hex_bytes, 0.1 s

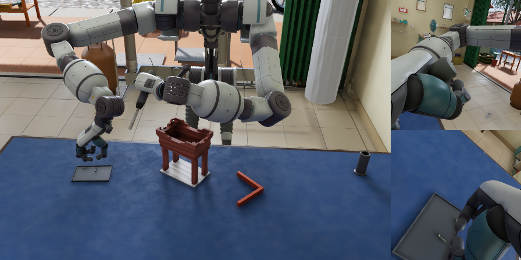R -401 993 1288, 14 99 4, -99 14 -5, 2, tips 24 42 133, 27 74 135, 9 54 93. L -173 720 1374, -6 67 74, 93 30 -20, 0, tips 48 -80 126, 30 -52 80, 7 -50 80. Base. Camera 1803, 0 55 83, 100 0 0

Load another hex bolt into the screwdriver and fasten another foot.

7F87FE82F7A78908B6FB6800800800800800800800800800800800800800800800FFF800800800800800800800800800800800800
